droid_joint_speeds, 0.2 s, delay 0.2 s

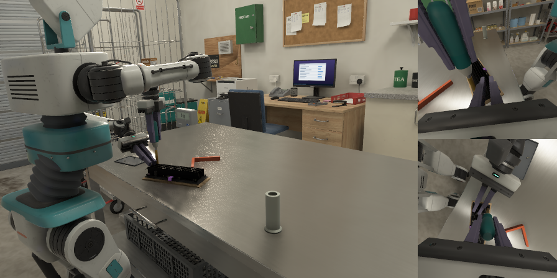R joints 94 17 -95 100 -87 86 -17, 407 -16 158, 0 0 -100, 98 18 0, 30. L joints 53 43 -85 99 -55 40 -82, 367 -20 67, -15 -87 -46, -98 18 0, 12. Torso joints 356. Base. Camera -490 -983 472, 77 59 -25, 59 -80 -6

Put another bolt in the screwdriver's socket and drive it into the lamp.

[-0.01, 0.01, 0.00, 0.01, -0.01, 0.00, -0.01, 1.00, 0.00, 0.00, 0.00, 0.00, 0.00, 0.00, 0.00, 0.91, 0.000, 0.000, 0.000, 0.00]
